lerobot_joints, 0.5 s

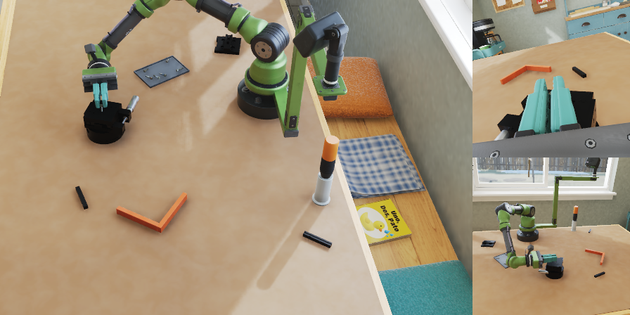R joints 36 69 35 78 21 98 18, 482 89 109, -3 100 0, 100 3 -3, 8. Camera 364 1585 1354, -13 -70 -70, -99 14 4
{"j1.pos": 36.4, "j2.pos": 69.1, "j3.pos": 34.7, "j4.pos": 78.0, "j5.pos": 21.1, "j6.pos": 98.0, "j7.pos": 18.5, "grip.pos": 9}

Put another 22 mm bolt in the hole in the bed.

{"j1.pos": 36.1, "j2.pos": 70.2, "j3.pos": 34.4, "j4.pos": 77.5, "j5.pos": 20.9, "j6.pos": 97.8, "j7.pos": 17.9, "grip.pos": 0}
